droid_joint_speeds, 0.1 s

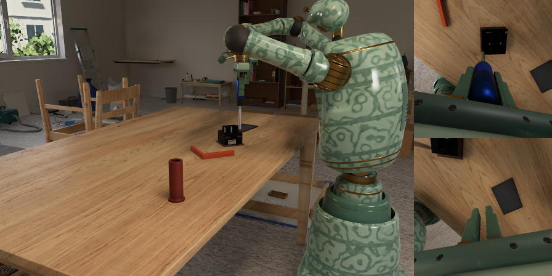R joints 140 23 -116 93 -86 96 -35, 524 -104 249, 0 0 -100, 91 -42 0, 11. L joints 126 27 -97 105 -105 107 73, 475 84 223, 0 1 -100, 50 -87 0, 34. Torso joints 210. Base. Camera -71 1533 427, 42 -87 -25, -90 -43 0

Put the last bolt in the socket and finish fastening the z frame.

[0.00, 0.00, 0.00, -0.01, 0.00, 0.00, 0.00, 0.90, -0.04, 0.00, -0.02, 0.01, -0.02, -0.03, 0.01, 1.00, 0.000, 0.000, 0.000, 0.00]
